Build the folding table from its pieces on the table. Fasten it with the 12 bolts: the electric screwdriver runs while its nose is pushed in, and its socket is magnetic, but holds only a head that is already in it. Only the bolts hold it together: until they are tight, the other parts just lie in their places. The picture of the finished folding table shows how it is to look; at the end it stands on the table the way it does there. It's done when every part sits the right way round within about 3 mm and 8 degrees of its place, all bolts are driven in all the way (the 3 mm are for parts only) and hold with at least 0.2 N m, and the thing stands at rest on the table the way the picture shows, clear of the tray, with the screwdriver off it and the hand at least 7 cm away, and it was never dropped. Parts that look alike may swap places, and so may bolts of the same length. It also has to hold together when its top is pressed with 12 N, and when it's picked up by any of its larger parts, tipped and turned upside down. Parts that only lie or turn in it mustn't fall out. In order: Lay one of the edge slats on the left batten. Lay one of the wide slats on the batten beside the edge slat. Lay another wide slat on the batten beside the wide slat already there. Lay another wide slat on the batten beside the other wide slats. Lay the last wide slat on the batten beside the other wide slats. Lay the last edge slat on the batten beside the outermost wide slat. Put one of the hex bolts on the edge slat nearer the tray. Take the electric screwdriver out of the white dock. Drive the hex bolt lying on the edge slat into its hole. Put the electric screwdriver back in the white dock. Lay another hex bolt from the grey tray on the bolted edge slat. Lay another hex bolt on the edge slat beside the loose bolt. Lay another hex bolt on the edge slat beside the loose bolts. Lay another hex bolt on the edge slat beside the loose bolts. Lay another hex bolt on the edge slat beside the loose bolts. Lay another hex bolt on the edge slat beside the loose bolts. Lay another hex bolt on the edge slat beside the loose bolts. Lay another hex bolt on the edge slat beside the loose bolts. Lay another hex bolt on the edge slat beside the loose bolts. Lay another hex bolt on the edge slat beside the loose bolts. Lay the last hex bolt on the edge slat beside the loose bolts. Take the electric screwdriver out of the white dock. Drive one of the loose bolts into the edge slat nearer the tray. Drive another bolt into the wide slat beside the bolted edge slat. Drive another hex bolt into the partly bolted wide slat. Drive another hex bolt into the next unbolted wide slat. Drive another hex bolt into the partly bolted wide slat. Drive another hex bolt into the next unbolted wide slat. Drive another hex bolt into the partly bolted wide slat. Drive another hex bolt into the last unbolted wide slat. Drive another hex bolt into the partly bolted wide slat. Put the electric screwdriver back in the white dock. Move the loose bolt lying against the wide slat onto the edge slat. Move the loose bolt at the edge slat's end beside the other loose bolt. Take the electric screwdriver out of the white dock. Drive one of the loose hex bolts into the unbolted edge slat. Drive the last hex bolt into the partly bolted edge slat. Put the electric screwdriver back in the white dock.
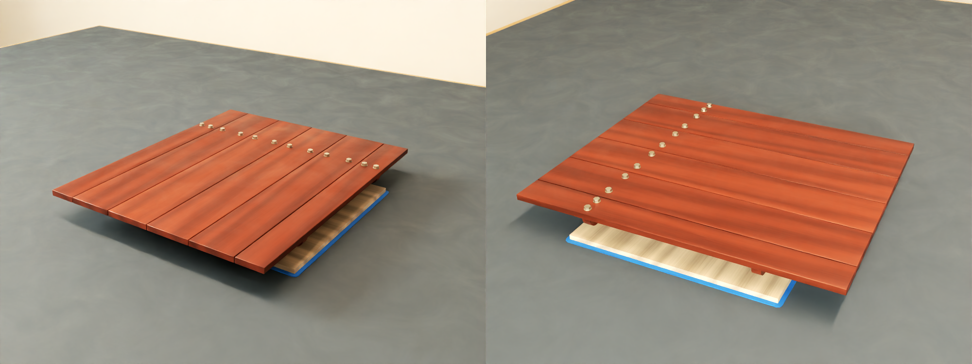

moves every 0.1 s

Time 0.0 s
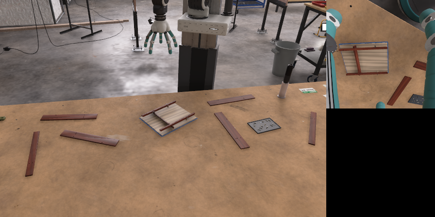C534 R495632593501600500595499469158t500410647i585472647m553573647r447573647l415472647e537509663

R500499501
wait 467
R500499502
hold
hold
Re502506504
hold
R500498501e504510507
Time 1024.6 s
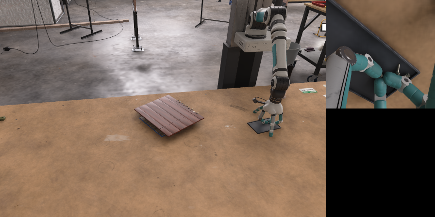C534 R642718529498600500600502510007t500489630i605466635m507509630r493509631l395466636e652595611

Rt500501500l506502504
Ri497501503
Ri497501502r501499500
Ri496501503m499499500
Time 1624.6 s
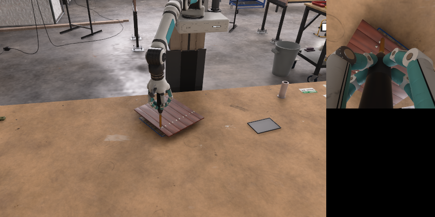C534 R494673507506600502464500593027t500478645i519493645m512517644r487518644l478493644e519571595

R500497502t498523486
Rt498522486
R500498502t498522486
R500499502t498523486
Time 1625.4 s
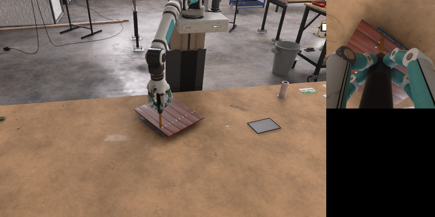C534 R494674507506600502464501593027t500478645i519493645m512517644r487518644l478492644e519570595

Rt498523486
Rt498523486
R501498501t498522486
Rt498522486
Rt498523486
R500500502t498523486
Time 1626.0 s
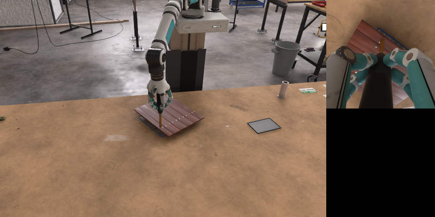C534 R494674507506600502464501593027t500478645i519493645m512517644r487518644l478493644e519570595

R501504502t498523486
R501505502t498522486
R501503501t498522486
R501504502t498523486
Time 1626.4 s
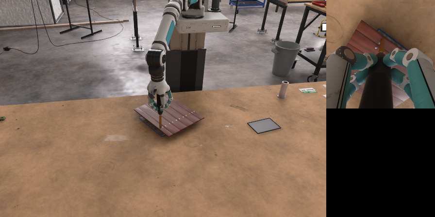C534 R494675507506600501464501593027t500478645i519493645m512517644r487518644l478493644e519571595

R501504503t498523486
R501504503t498522486m487483488
R501504503t498522486
R501505503t498522486
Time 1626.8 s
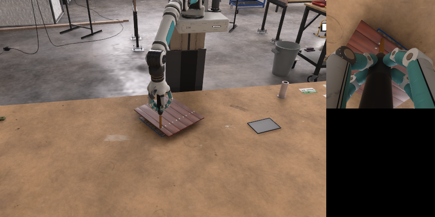C534 R494676507506600501464501593027t500478645i519493645m512517644r487518644l478493644e519572595

R501505503501500500500t498522486
R501505503t498522486
R501505503t498522486r516473478
R500506503t498522486
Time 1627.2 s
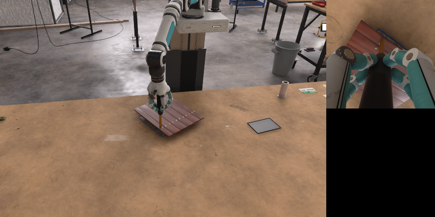C534 R495676507506600501464501593027t500478645i519493645m512517644r487518644l478493644e519572595

Rt498522486
R501507504t498522486l533506477
Rt498522486
R501508503t498522486
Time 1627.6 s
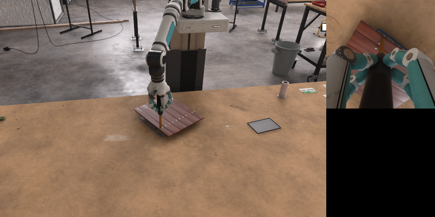C534 R494676507506600501464501593027t500478645i519493645m512517644r487518644l478492644e519572595

Rt498522486i477506486l533506476
R501509504t498522486
Rt498522486l532506477
R501510503t498522486l532506478
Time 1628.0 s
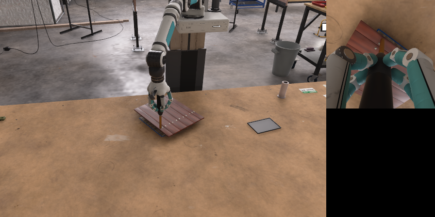C534 R494676507506600501464501593027t500478645i519493645m512516644r487518644l478493644e519573595

Rt498522486
R501511504t500521487i472510479m483478481r518476481l528510481
R501512504
Ri472509480
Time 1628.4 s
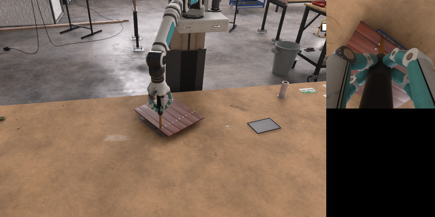C534 R495677507506600501464501593026t500479644i519493644m512516644r488518644l478494644e519573595

R501512504l529508481
R501513504m483478482
hold
R501514504
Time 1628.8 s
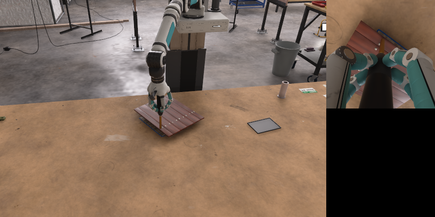C534 R495677507506600501464501593026t500479644i519493644m513516644r488519644l478494644e519574595

hold
hold
hold
hold
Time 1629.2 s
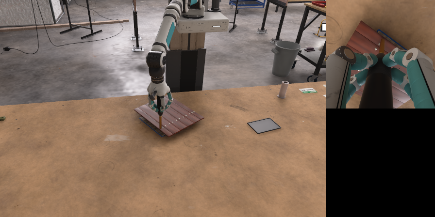C534 R495677507506600501464501593026t500479644i519493644m513516644r488519644l478494644e519574595

hold
hold
hold
hold
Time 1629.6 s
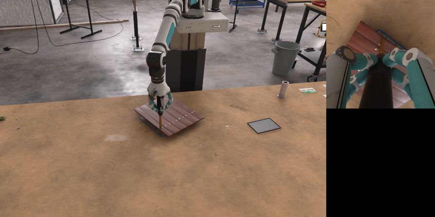C534 R495677507506600501464501593026t500479644i519493644m513516644r488519644l478494644e519574595

hold
hold
hold
hold
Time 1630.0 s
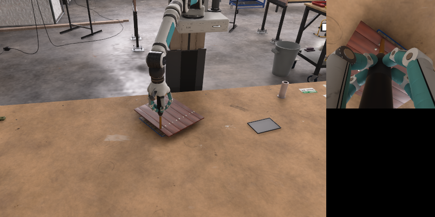C534 R495677507506600501464501593026t500479644i519493644m513516644r488519644l478494644e519574595

hold
hold
hold
hold
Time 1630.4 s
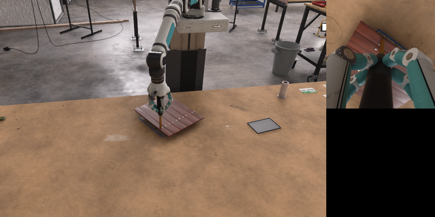C534 R495677507506600501464501593026t500479644i519493644m513516644r488519644l478494644e519574595

hold
hold
R500512504l529503482
Rl529497483
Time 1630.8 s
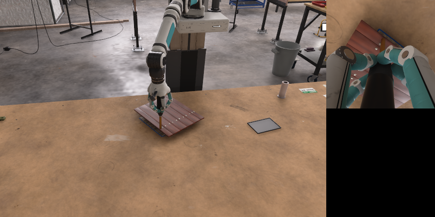C534 R495677507506600502463501593027t500479644i515486643m519509643r498522643l478502643e519574595

Rr506472483
Ri476517481
hold
hold
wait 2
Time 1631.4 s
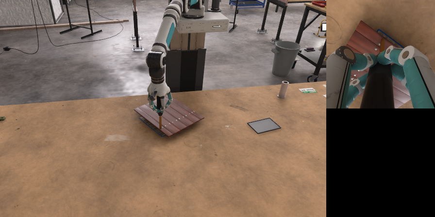C534 R495677507506600501464501593027t500479644i515486644m519510643r497522643l478502643e519574595

R501512504t500514493i483510489m486488490r508483490l519501490
Rt500503498i496503498m496497498r501495498l505500498
Rt500499500i501500500m500501500r499500500l500499500
Rm500501500r499500500l500499500
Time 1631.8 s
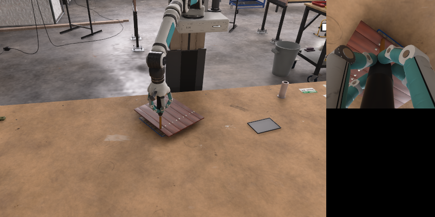C534 R495677507506600501464501593030t500477645i517485644m520510643r497524643l476502644e519574595

Rt500499500m500501500l500499500
Ri501500500m500501500r499500500l500499500
Rt500497500i503500500m501503500r498502500l498498500
Ri504500500m501503500r497502500l497498500
Ri503500500
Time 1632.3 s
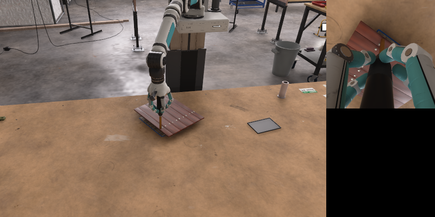C534 R495678507506600501464501593035t500474645i520485644m521513643r494525643l473500644e519574595

Rt500499500i504501501m500503501r496501501l499498501
R501511504t500498501i506503502m498507502r493500502l499495501
R501507505t500497501i506504502m498508503r492499502l499493502
R501503505t500497501i505504501m498507502r493499502l498494501
